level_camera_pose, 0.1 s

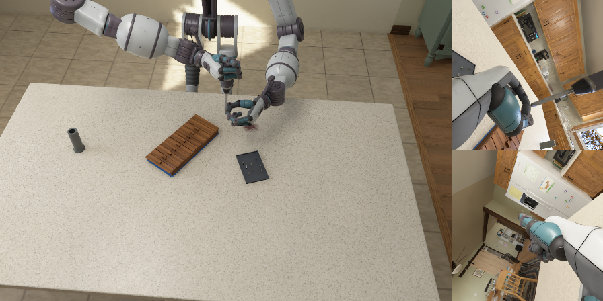R 84 967 1180, 100 -5 4, 4 5 -100, 0, tips 85 117 98, 32 54 91, 7 51 86. L 6 1194 1165, -99 -7 -8, -7 -15 99, 0, tips 24 -49 133, 28 -64 135, 9 -54 86. Base. Camera 1376, 1 77 63, 100 -1 0
R521742545600495504504505400000t500500500i500500500m500500500 L501799541401493492493485599000t500500500i500500500m500500500 B500500500

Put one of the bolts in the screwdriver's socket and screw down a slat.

R521742545600496504504505400000t498501500i501501497m500500496 Lt500499499i500501499
